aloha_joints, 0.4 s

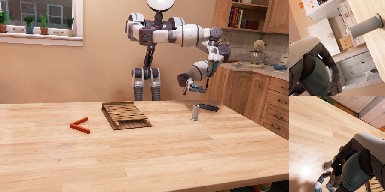R joints 105 6 -81 77 55 -104 89, 779 141 289, -22 -3 -98, 88 -43 -19, 19, tips 22 39 152, 33 77 154, 9 80 154. L joints 91 36 -109 106 -33 -84 35, 784 135 168, 77 64 -7, -64 75 -18, 0, tips 24 -49 133, 28 -65 135, 9 -56 78. Torso joints 490. Base. Camera 2050 -702 539, -91 30 -29, 29 96 8
[1.582, 0.632, -1.908, 1.854, -0.584, -1.469, 0.616, 0.00, 0.024, -0.049, 0.133, 0.028, -0.065, 0.135, 0.009, -0.056, 0.078, 1.835, 0.100, -1.418, 1.341, 0.963, -1.814, 1.546, 0.16, 0.022, 0.039, 0.152, 0.033, 0.077, 0.154, 0.009, 0.080, 0.154, 0.490, 0.000, 0.000, 0.000]

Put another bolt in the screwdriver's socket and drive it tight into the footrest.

[1.584, 0.633, -1.907, 1.857, -0.583, -1.470, 0.614, 0.00, 0.025, -0.052, 0.131, 0.029, -0.062, 0.133, 0.009, -0.056, 0.079, 1.888, 0.076, -1.499, 1.295, 1.058, -1.834, 1.724, 0.03, 0.021, 0.062, 0.145, 0.032, 0.068, 0.151, 0.009, 0.066, 0.147, 0.489, 0.000, 0.000, 0.000]
